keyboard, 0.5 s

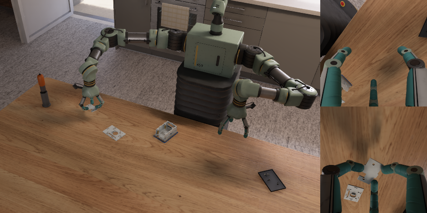R -326 1098 1388, 0 100 -1, 73 0 68, 41, tips 0 -32 134, 22 15 132, -22 15 132. L 390 1017 1157, -2 100 1, 80 2 -60, 121, tips 0 71 150, 58 -34 151, -58 -34 150. Base. Camera 1158, 3 61 79, 100 -4 0

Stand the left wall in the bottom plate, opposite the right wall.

R> d66 r45 s18 k2 e7 l5 x15 L> a36 r10 w13 k1 e39 j8 x34 thumb 0 -10 -2 index -10 6 -3 middle 10 6 -3
